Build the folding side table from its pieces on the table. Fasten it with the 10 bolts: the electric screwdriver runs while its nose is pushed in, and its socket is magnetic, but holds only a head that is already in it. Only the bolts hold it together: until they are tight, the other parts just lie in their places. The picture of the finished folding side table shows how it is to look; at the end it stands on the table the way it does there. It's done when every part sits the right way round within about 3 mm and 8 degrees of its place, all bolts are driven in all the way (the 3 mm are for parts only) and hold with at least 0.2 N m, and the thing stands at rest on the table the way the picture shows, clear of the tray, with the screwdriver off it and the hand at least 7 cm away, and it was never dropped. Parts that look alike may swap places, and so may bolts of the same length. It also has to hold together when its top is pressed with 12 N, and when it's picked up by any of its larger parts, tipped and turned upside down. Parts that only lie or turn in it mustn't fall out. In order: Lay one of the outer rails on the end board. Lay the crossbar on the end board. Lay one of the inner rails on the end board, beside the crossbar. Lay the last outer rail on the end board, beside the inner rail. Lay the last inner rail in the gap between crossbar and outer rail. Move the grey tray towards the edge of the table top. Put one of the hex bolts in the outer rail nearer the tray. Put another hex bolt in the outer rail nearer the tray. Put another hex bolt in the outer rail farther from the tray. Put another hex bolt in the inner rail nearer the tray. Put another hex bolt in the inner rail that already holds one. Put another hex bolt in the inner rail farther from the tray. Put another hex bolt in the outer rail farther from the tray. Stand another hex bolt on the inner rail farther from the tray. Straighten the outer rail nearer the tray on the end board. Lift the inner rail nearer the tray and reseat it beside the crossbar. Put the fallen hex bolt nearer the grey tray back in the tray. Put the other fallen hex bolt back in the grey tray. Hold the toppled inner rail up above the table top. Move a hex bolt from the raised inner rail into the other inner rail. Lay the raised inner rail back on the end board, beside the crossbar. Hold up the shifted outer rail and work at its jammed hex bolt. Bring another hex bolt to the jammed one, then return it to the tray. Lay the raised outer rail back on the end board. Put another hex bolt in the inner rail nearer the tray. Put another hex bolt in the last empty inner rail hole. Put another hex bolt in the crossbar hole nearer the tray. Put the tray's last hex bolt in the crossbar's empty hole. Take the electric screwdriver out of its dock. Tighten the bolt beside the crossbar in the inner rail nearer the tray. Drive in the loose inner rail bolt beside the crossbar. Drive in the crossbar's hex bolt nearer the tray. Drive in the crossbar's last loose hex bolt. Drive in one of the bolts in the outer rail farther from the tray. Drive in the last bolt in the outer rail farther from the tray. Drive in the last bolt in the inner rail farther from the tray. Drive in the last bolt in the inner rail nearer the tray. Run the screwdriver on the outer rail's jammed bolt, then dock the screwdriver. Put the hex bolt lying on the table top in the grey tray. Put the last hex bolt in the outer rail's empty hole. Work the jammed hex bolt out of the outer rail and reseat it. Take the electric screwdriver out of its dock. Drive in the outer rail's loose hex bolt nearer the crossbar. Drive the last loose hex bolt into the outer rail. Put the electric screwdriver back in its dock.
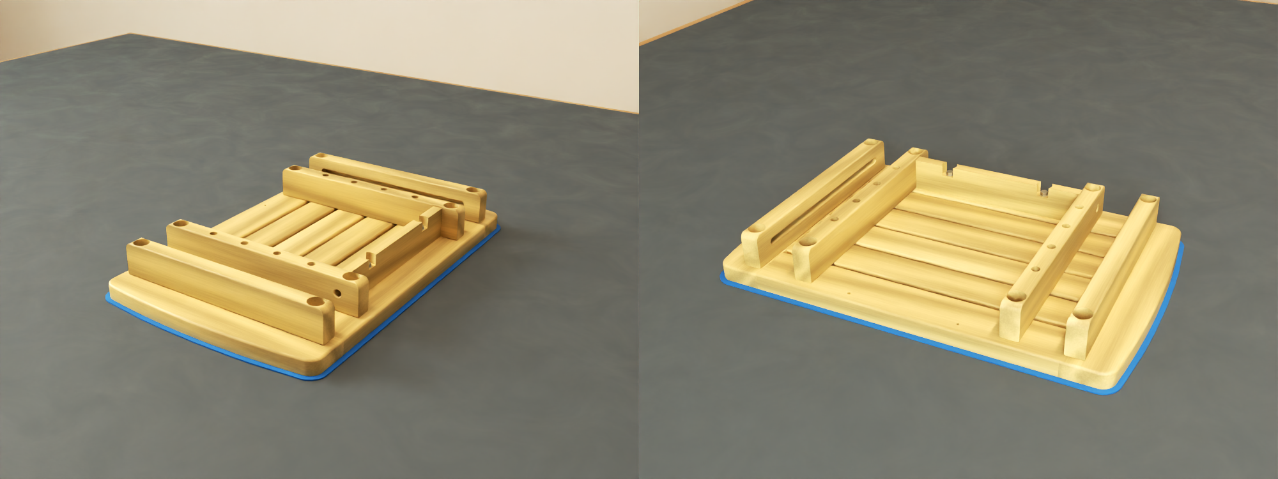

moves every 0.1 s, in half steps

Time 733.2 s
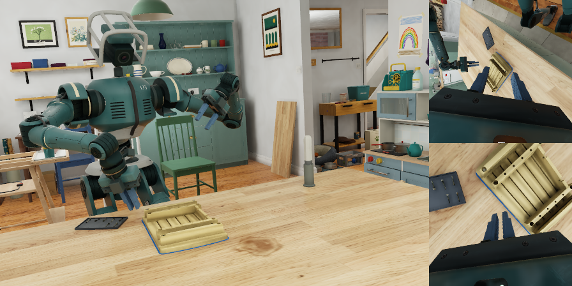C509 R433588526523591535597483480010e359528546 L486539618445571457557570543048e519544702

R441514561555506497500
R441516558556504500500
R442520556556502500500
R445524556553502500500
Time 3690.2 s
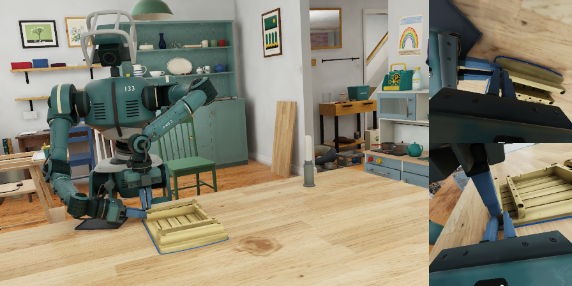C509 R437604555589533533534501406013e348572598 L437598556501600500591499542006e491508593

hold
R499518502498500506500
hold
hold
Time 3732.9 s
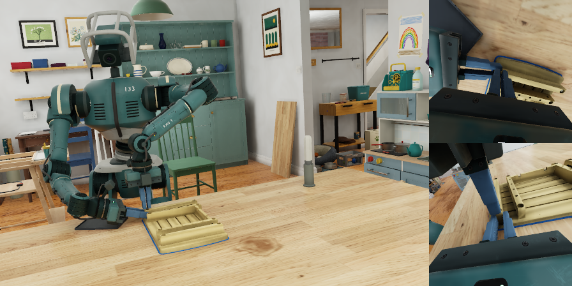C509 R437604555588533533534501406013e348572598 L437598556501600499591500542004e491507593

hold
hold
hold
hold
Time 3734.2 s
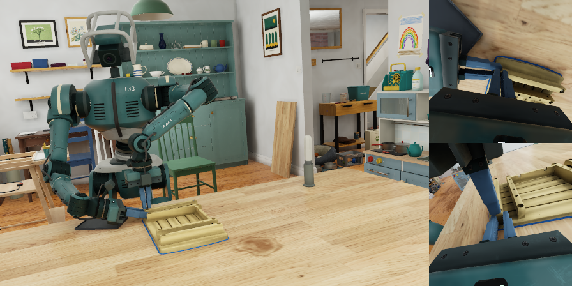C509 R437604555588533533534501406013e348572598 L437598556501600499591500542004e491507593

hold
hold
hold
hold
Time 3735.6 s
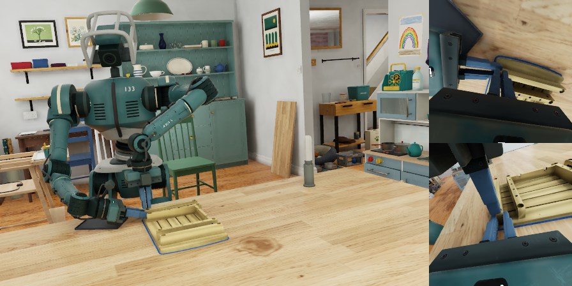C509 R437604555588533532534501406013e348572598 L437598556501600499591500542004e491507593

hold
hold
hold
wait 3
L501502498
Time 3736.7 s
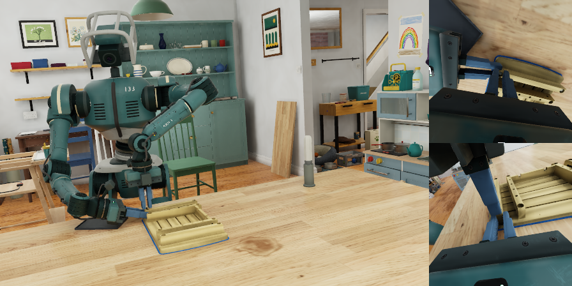C509 R437604555588533532534501406013e348572598 L437598556501600499591500542010e491507593

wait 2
L500502500
L500504500
L502506501
L500506500
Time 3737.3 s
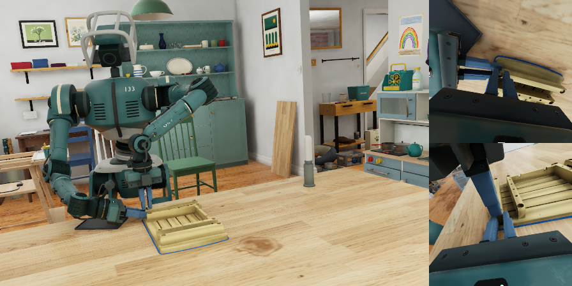C509 R437604555588533532534501406013e348572598 L437599556501600499591500542010e491508593

L500506500
hold
hold
L501504498502500501489
hold
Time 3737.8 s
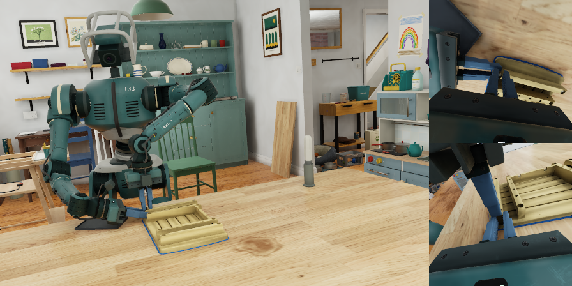C509 R437604555588533532534501406013e348572598 L437599556501600500591499542010e491508593

hold
hold
hold
hold
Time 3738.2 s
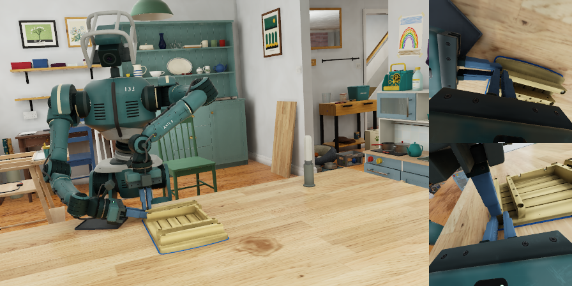C509 R437604555588534532534502406013e348572598 L437599556500600500591500542006e491508593

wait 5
L501504498
hold
hold
hold
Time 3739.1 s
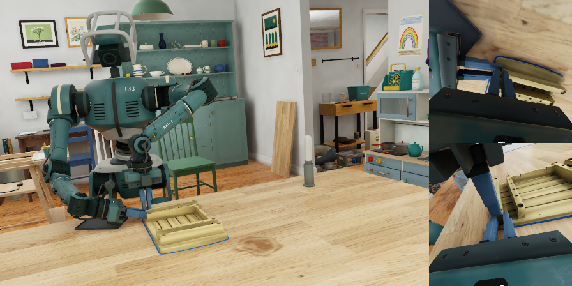C509 R437604555588534532534502406013e348572598 L437599556501600499591500542006e491508593

R498516503 L501502498
hold
R496518502 L500500500
hold
L500498500
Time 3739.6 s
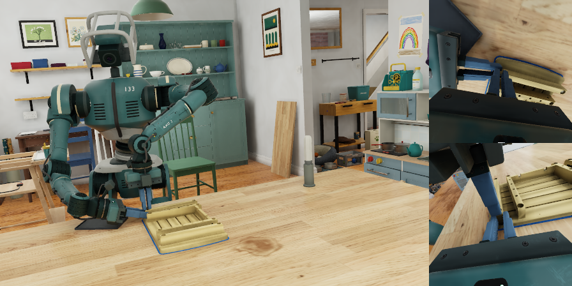C509 R437604555588533533534502406013e348572598 L437599556501600499591500542006e491508593

L501496498
hold
L500494497
hold
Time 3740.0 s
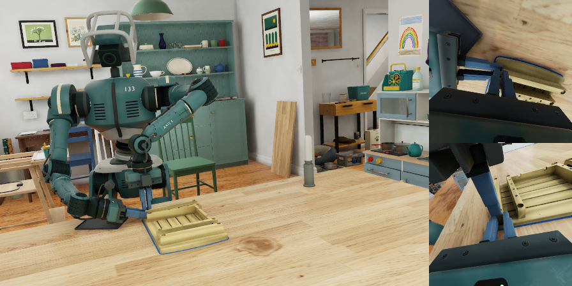C509 R437604555588533533534502406013e348572598 L437599556500600500591500542006e491508593

hold
hold
hold
hold
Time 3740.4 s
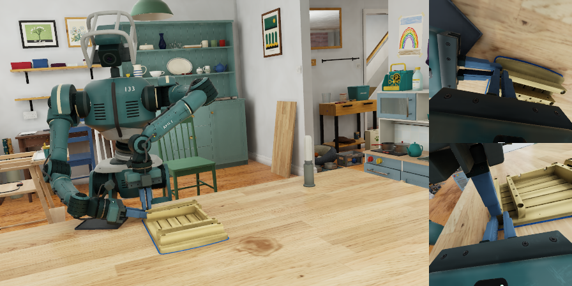C509 R437604555588533533534502406013e348572598 L437599556501600500591500542006e491508593

hold
hold
hold
hold
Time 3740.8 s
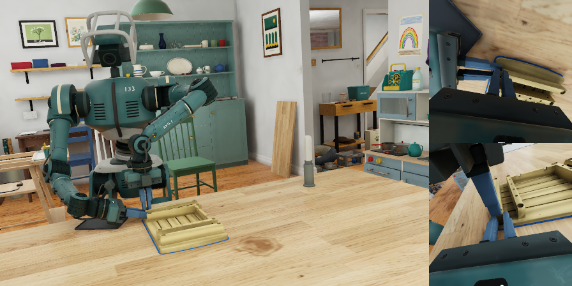C509 R437604555588533533534502406013e348572598 L437599556501600500591500542006e491508593

R496516502
hold
L498494499
hold
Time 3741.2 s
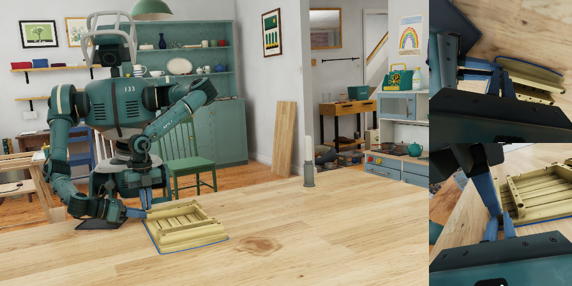C509 R437604555588533533534502406013e348572598 L437599556501600500591499542006e491508593

hold
hold
hold
hold
hold
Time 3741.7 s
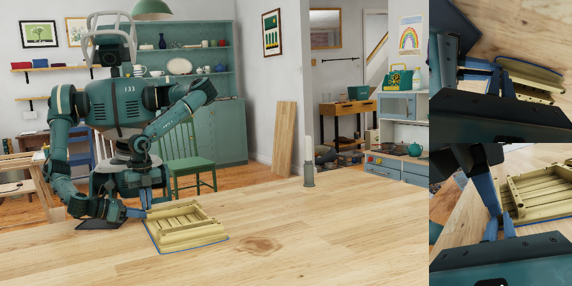C509 R437604555588533533534502406013e348572598 L437599556501600500591499542006e491508593

hold
hold
hold
hold
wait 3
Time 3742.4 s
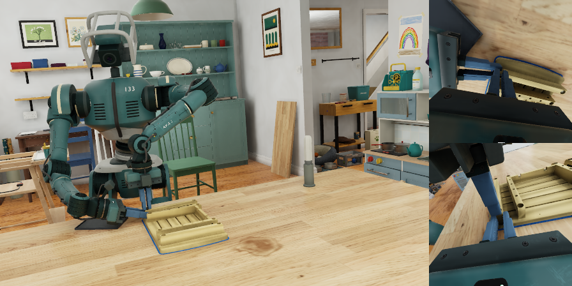C509 R437604555588533533534502406013e348572598 L437599556501600500591499542006e491508593

hold
hold
hold
hold
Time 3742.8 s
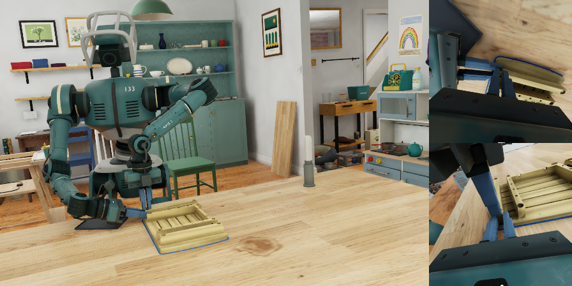C509 R437604555588533533534502406013e348572598 L437599556501600500591499542006e491508593

hold
hold
hold
hold
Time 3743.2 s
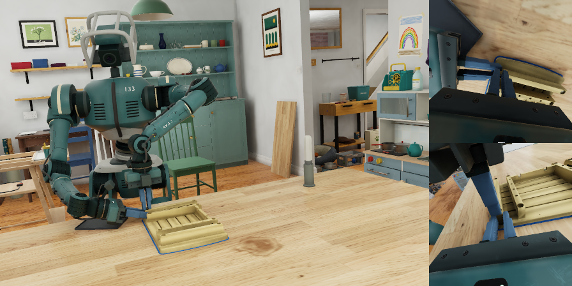C509 R437604555588533533534502406013e348572598 L437599556501600500591500542006e491508593

hold
hold
hold
hold
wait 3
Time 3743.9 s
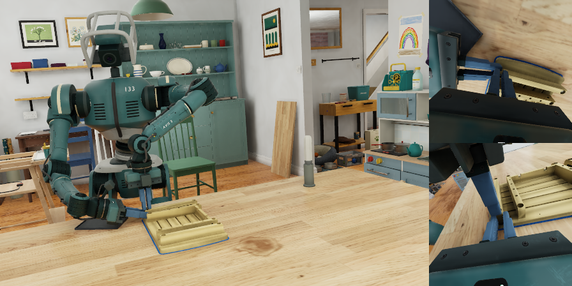C509 R437604555588533533534502406013e348572598 L437599556501600500591499542006e491508593

hold
hold
hold
hold
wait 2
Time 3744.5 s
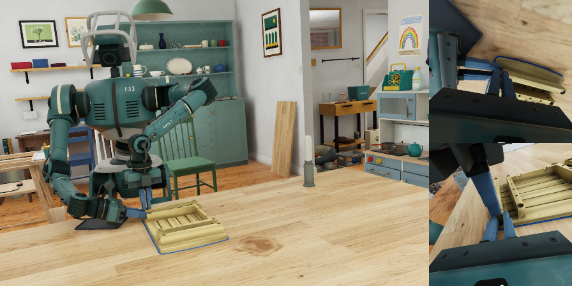C509 R437604555588533533534502406013e348572598 L437599556501600500591500542006e491508593

hold
hold
hold
hold
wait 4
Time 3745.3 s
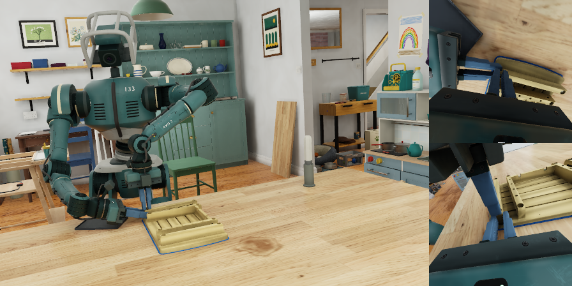C509 R437604555588533533534502406013e348572598 L437599556501600500591500542006e491508593

hold
hold
hold
hold
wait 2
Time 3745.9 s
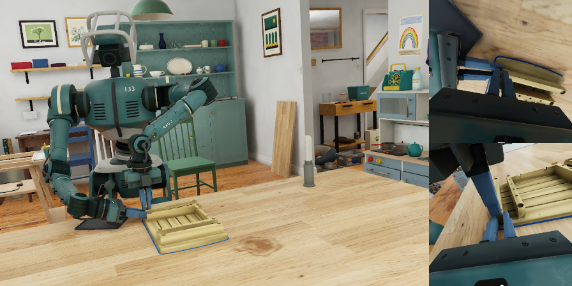C509 R437604555588533533534502406013e348572598 L437599556500600500591500542006e491508593

hold
hold
hold
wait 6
R499516502
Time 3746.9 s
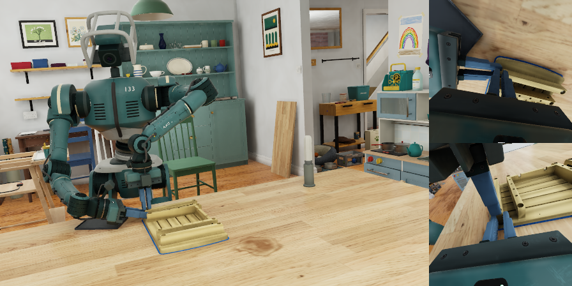C509 R437604555588533533534502406013e348572598 L437599556500600500591500542006e491508593

hold
hold
hold
hold
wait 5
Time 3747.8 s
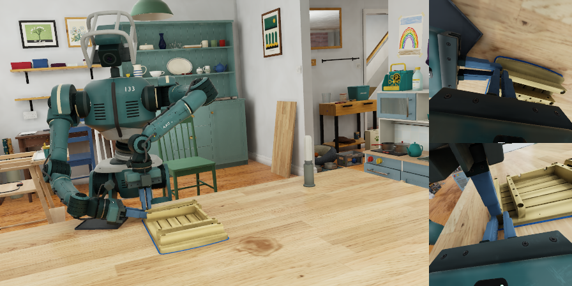C509 R437604555588533533534502406013e348572598 L437599556501600500591500542006e491508593

hold
hold
hold
hold
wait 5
